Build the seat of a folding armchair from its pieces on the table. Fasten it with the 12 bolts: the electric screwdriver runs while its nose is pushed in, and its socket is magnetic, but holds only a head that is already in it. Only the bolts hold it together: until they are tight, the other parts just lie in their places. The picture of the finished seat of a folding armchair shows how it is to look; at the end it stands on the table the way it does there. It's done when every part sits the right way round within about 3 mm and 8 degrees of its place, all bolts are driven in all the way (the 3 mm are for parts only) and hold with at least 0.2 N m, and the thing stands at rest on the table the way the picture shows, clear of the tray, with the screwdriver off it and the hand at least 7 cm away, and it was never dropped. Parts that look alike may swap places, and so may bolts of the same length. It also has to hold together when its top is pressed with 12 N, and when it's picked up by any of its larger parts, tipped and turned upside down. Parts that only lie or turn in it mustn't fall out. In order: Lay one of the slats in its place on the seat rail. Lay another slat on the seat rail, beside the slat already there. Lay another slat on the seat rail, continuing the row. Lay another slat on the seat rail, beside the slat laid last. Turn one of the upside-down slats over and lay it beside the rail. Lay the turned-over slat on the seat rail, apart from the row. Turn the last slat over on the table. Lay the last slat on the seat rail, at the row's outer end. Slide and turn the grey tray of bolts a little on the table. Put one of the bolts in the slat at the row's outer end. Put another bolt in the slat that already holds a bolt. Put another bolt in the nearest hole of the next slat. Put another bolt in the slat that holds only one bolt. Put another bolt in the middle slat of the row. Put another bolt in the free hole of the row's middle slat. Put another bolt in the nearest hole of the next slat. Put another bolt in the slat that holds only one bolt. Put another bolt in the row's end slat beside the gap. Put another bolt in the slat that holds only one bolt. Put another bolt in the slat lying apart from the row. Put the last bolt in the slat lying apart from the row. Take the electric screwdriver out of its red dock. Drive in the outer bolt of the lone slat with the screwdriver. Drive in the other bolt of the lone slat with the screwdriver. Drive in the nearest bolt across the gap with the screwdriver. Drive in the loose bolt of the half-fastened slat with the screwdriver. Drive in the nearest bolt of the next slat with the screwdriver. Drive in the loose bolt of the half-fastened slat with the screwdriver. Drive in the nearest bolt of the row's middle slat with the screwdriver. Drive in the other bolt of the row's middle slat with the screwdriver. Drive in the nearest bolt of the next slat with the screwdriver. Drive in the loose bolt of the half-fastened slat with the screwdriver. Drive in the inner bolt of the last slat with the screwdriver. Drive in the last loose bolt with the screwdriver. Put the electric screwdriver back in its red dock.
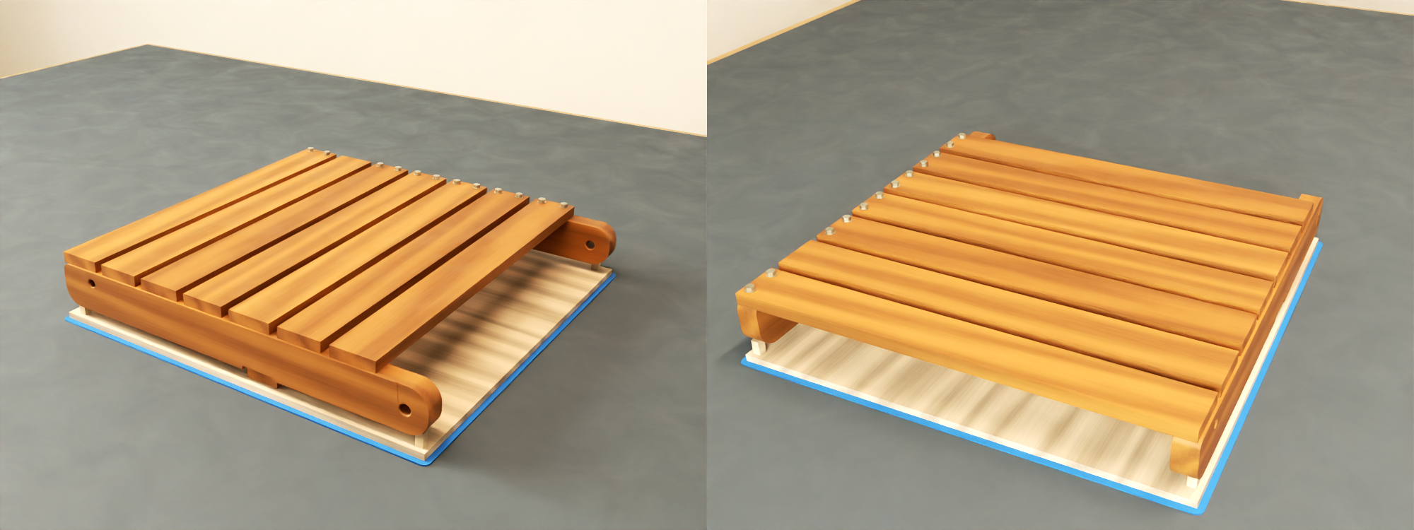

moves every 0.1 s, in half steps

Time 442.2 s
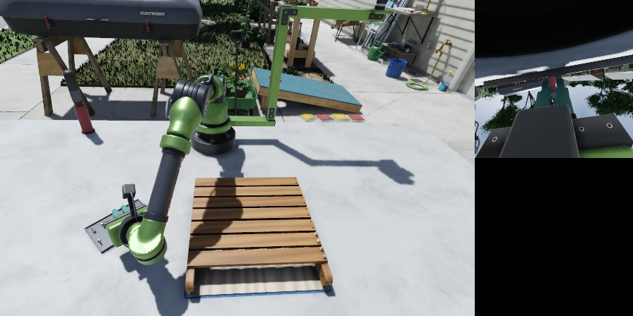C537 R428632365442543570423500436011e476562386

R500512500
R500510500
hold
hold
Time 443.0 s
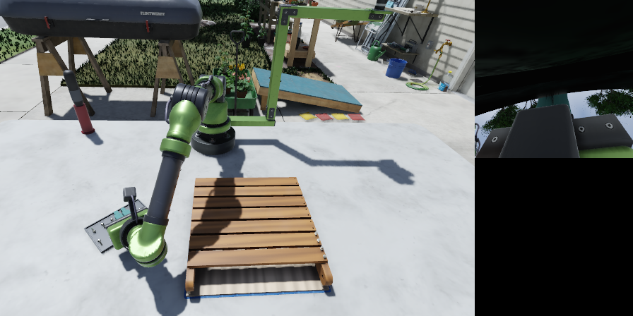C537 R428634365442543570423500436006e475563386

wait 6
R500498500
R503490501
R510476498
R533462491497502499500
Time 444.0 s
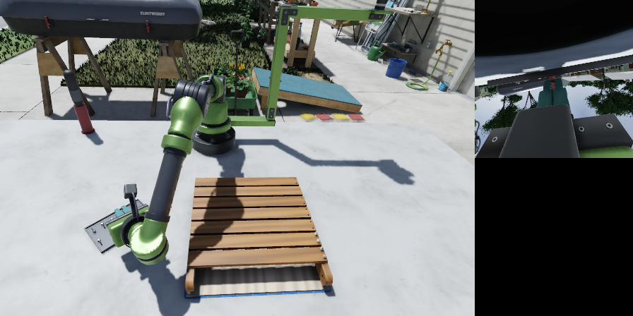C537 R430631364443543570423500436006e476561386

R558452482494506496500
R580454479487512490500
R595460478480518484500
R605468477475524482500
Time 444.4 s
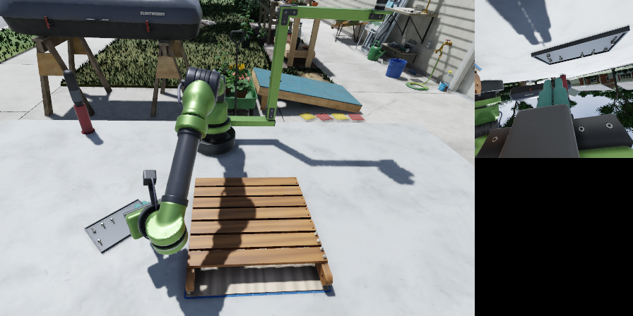C537 R448621360454555569417500444006e482555388

R608474479470528480500
R611480480465530480500
R613482479462532481500e494450526
R613484481461532484500
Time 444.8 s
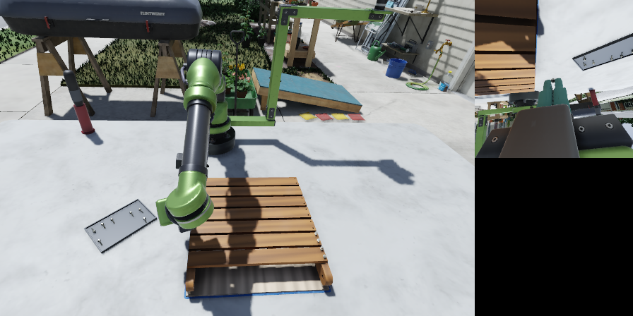C537 R472617355477577559407500464006e483546393

R611486481459534485500
R612488483456534488500
R614490487455534491500
R615492491456534493500
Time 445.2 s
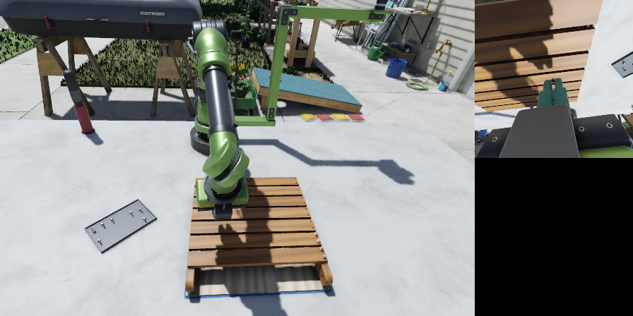C537 R496615352495594535401500488006e485533401

R612492494455534495500
R611492495454532500500
R609492496455532501500
R607494496458532503500
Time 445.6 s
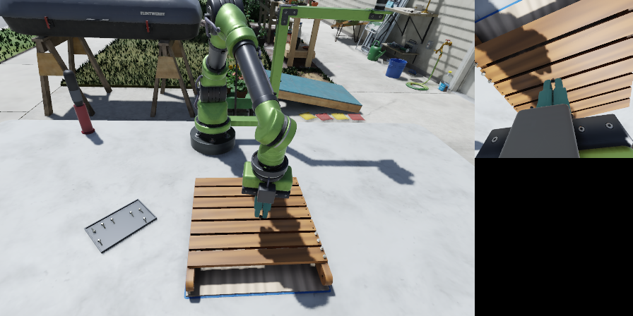C537 R520613351500600503401500512006e492523413

R604496500458532504500
R603502502460530508500
R603510507463528509500
R593520509474520506500
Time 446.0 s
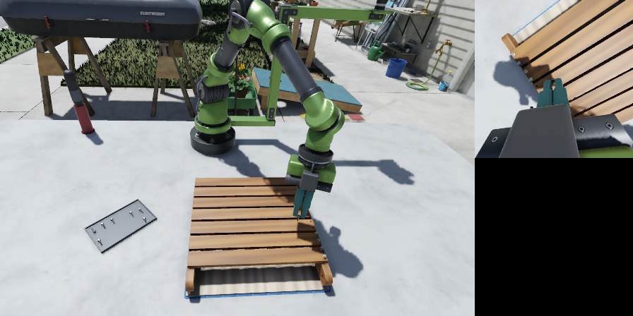C537 R542614352492597477405500532006e506521421

R576528511484512504500
R546532507493506503500
R519528505
R503516501
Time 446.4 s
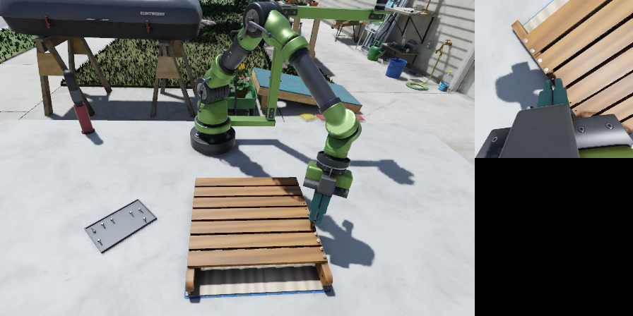C537 R550620354489596473407500536006e515526422

R500506500
hold
R500500500
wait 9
R500502500
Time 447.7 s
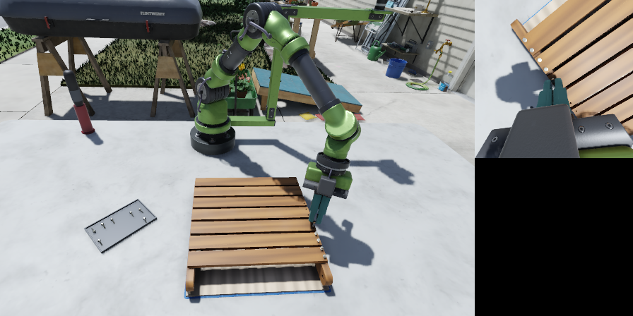C537 R550621354489596473407500536006e515526421

R502504499
R502506499
R501506497
hold
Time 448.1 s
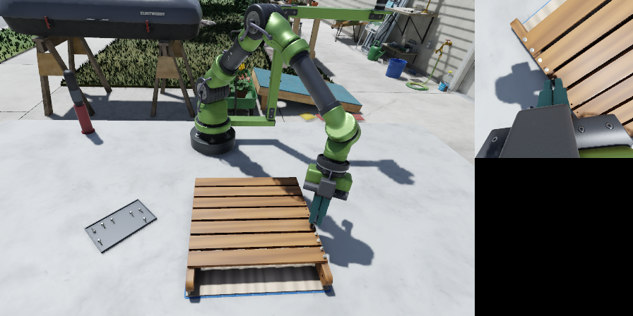C537 R551622353489596473407500536006e515526421

R500502500
R500502500
R500504500
hold
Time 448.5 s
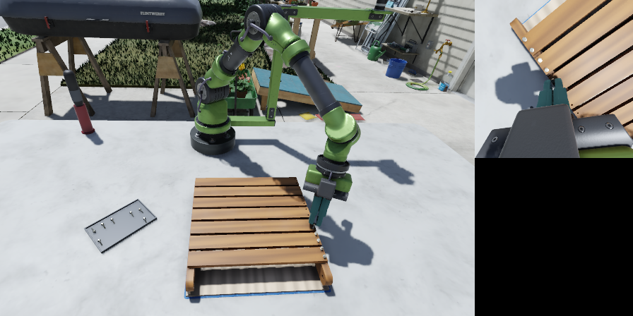C537 R551622353490596473407500536006e515526421

R500502500
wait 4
R500502500
R500506500500500500514
R500506500500500500505
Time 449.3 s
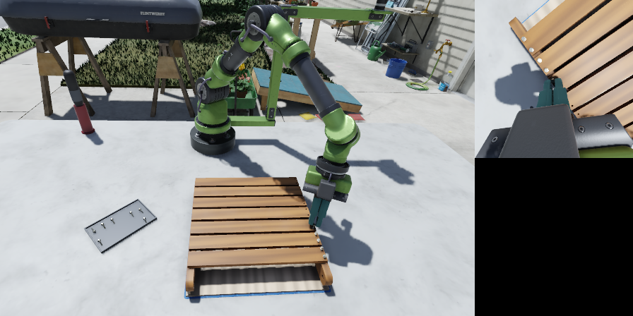C537 R551623353489596473407500536006e515527420

hold
hold
hold
hold
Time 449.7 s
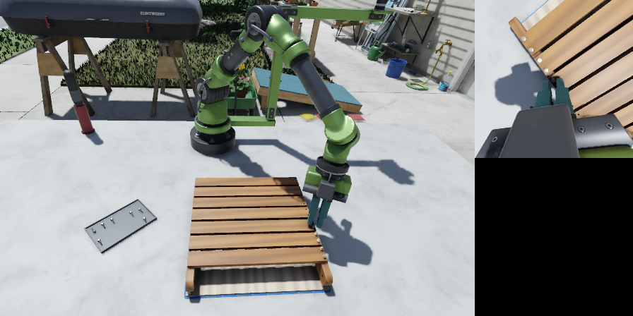C537 R551623353489596473407500536011e516527420

hold
hold
hold
hold
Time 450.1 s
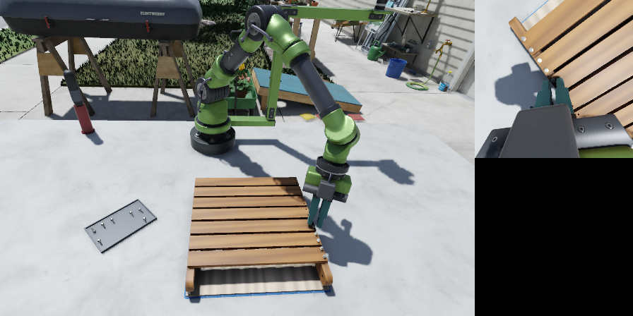C537 R551623353489596473407500536011e516527420

hold
hold
hold
hold
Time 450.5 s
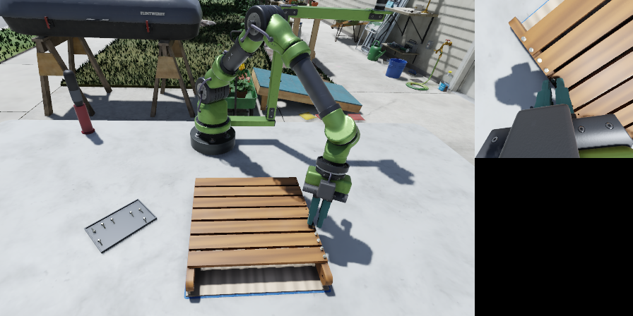C537 R551623353489596473407500536011e516527420

hold
hold
hold
hold
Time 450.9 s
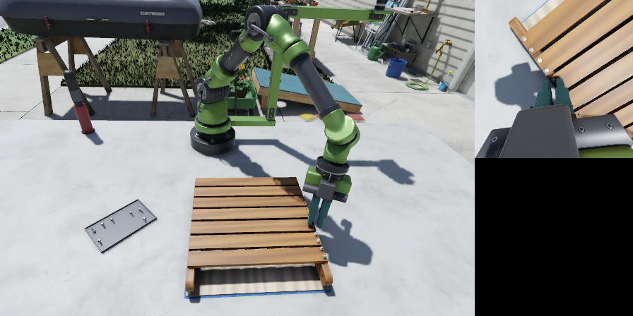C537 R551623353489596473407500536011e516527420

hold
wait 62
R497492499
R496482500
R484474498504506498500
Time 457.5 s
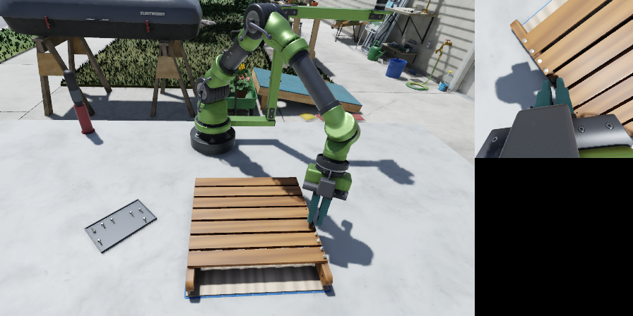C537 R550621353489596473407500536011e515526421

R466472497509514496500
R442476496516526491500
R425484497521536489500
R418492500526542485500
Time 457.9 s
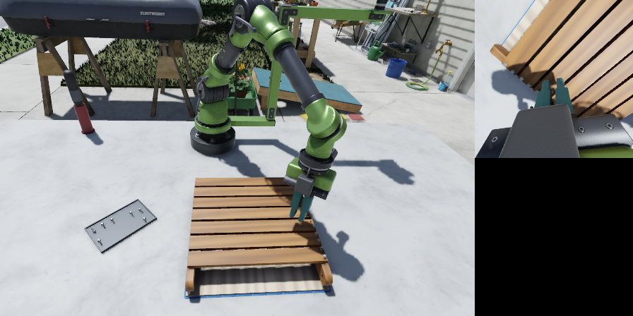C537 R537616352492599487417500555011e508523420

R419496504525544481500
R422500505524544479500
R424500504523544477500
R425500503520546476500
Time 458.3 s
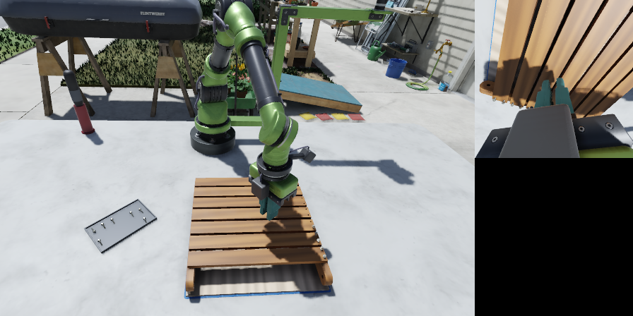C537 R520616353508600505439501579011e497522416

R427500502518546475500
R428502504515544474500
R426502505514544472500
R424502506512544471500
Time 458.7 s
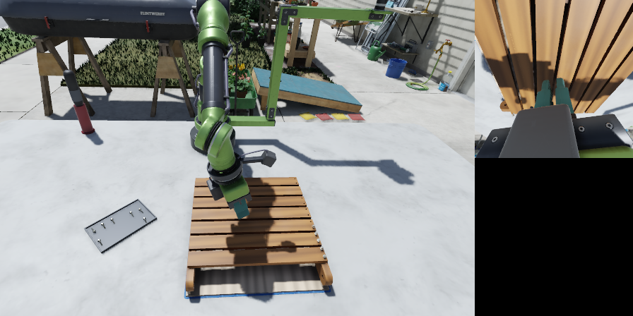C537 R504616354530595510469500595011e486521415

R424500506507544471500
R424500506505544470500
R422502506502544469500
R421506507500544470500
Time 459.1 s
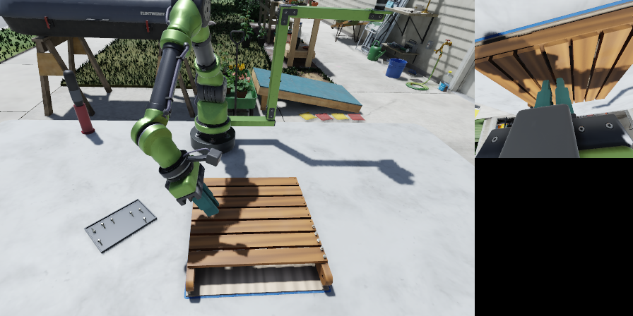C537 R488616355552585499502501600011e474520416

R423506508498546470500
R423508508496544469500
R421510509493544468500
R421512514489544470500
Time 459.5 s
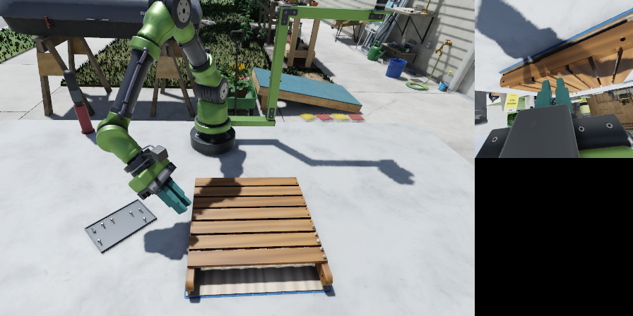C537 R471618357566570475535500594011e462522418

R420512516488544472500
R416512518487544473500
R411514520485544474500
R407518522482542477500e425530523
